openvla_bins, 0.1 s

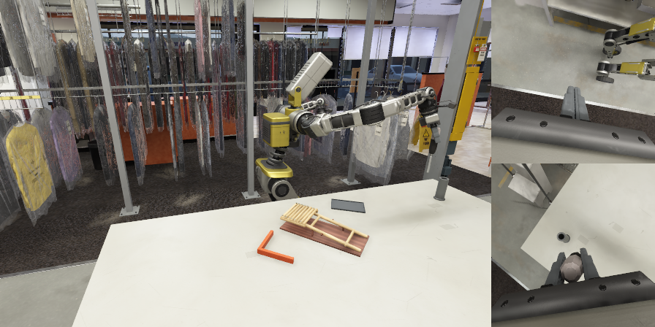R 858 -110 1214, 37 92 15, -45 32 -84, 27. L 559 -230 1940, 10 99 1, -97 10 -22, 0. Base. Camera 630, -2 -94 -34

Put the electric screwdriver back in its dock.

128 128 128 128 128 128 1 128 128 128 128 128 128 11 143 128 128
